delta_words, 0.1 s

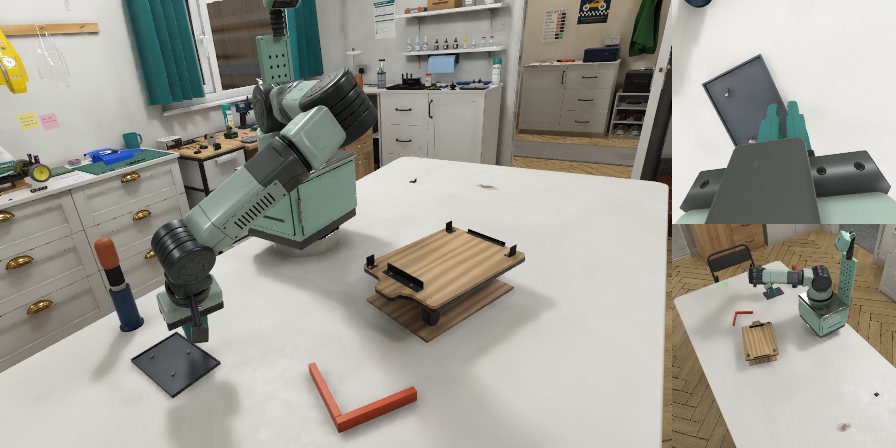R -298 469 605, -23 91 33, 81 -1 58, 11. Camera 517, -3 41 91, 100 8 0

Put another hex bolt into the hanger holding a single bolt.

R left 18 down 10 near 4 cw 6 tipleft 1
